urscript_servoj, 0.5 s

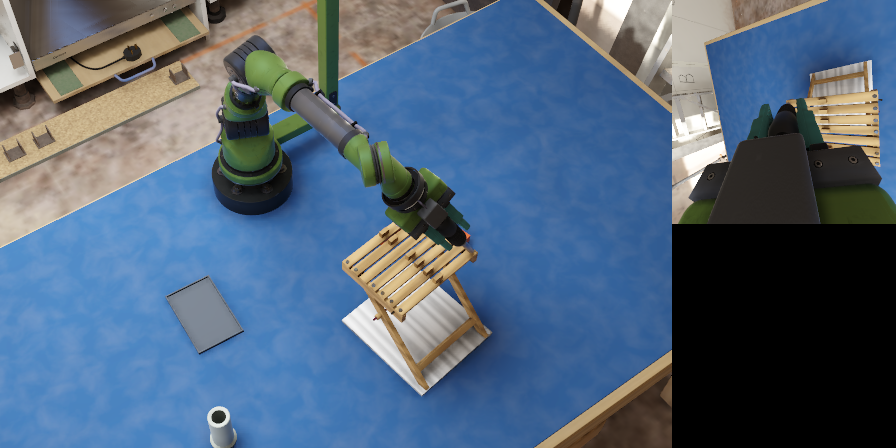R joints 24 23 32 68 -7 83 -26, 515 85 354, 32 50 -81, 13 -86 -49, 33. Camera 1139 -574 1605, -48 33 -81, 57 82 0
servoj([0.4232, 0.4054, 0.5589, 1.1879, -0.1139, 1.4569, -0.4494])
rq_move(167)

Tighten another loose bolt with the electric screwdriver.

servoj([0.3601, 0.4107, 0.5226, 1.0116, -0.2939, 1.6438, -0.4678])
rq_move(254)
